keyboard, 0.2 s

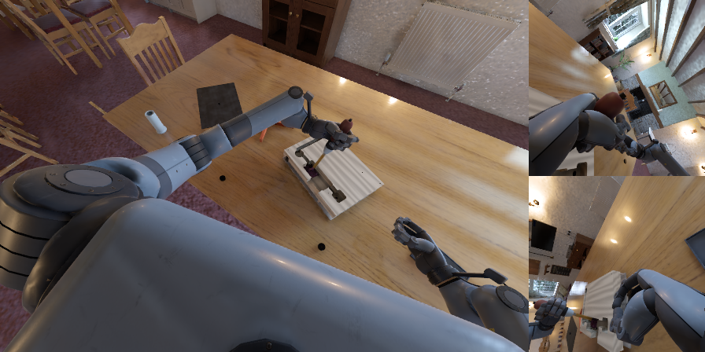R 377 526 124, -75 -1 67, 55 57 62, 0, tips 18 39 107, 24 50 109, 6 43 72, -13 41 64. L 254 430 319, 34 -8 -94, -91 -27 -31, 0, tips 39 -59 104, 24 -36 71, 6 -36 70, -12 -32 65. Base. Head 21 62. Camera 647, 0 88 47, 100 0 0

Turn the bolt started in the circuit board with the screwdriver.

-
